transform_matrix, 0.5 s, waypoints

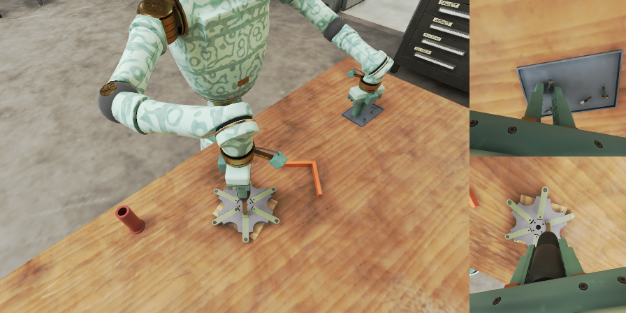R 554 -337 193, 2 2 -100, 71 -70 0, 35. L 516 288 19, 1 1 -100, 41 91 1, 15. Base. Camera 807 -522 712, -51 34 -79, 63 77 -7
right matrix: 0.702 0.711 0.023 0.554 0.711 -0.703 0.023 -0.337 0.033 0.000 -0.999 0.193; gripper: 0.035
left matrix: -0.911 0.412 0.008 0.516 0.412 0.911 0.005 0.288 -0.006 0.008 -1.000 0.019; gripper: 0.015
base: 0.000 0.000 0.000

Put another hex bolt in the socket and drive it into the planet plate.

right matrix: 0.703 0.711 0.022 0.555 0.711 -0.703 0.023 -0.338 0.032 0.000 -0.999 0.188; gripper: 0.025
left matrix: -0.914 0.405 0.010 0.516 0.405 0.914 -0.002 0.288 -0.010 0.002 -1.000 0.014
